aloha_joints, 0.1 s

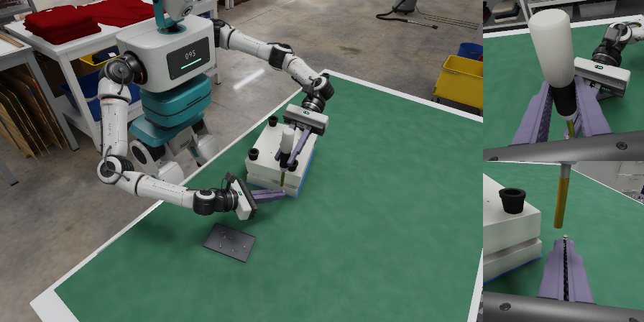R joints 38 38 -42 75 -62 41 -73, 631 -122 101, 49 83 -28, 86 -51 -1, 2. L joints 82 11 -75 49 -52 57 -63, 626 -114 252, 7 -88 -46, -100 -8 0, 29. Torso joints 319. Base. Camera 916 -694 840, -45 58 -68, 79 61 0
[1.439, 0.183, -1.304, 0.859, -0.916, 1.000, -1.092, 0.23, 0.669, 0.669, -0.729, 1.307, -1.090, 0.722, -1.273, 0.01, 0.319, 0.000, 0.000, 0.000]

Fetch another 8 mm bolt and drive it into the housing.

[1.440, 0.186, -1.304, 0.863, -0.915, 0.998, -1.091, 0.00, 0.660, 0.687, -0.733, 1.343, -1.096, 0.707, -1.251, 0.04, 0.319, 0.000, 0.000, 0.000]
